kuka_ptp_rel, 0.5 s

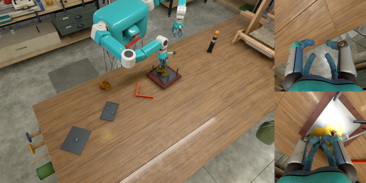R joints 82 25 -70 95 -105 84 8, 448 5 867, 14 12 -98, -23 -96 -15, 10, tips 0 -11 123, 12 0 123, 0 12 123, -11 0 123. L joints 94 90 -91 132 -81 76 -31, 349 325 925, 1 1 -100, -1 -100 -1, 44, tips 0 28 123, 29 0 123, 0 -29 123, -29 0 123. Torso joints 382. Base. Camera 973 -928 1845, -40 47 -79, 76 66 0

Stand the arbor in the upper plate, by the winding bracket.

R: PTP_REL {A1 -0.02, A2 0.06, A3 0.06, A4 -0.14, A5 0.11, A6 -0.02, A7 -0.42}
R: GRIP(16.4)
R: SET_thumb({thumb_x -1.0, thumb_y -19.4, thumb_z 10.1})
R: SET_index({index_x 23.7, index_y -4.0, index_z 13.1})
R: SET_middle({middle_x -5.0, middle_y 25.5, middle_z 15.2})
R: SET_ring({ring_x -22.3, ring_y -4.0, ring_z 11.1})
L: GRIP(43.2)
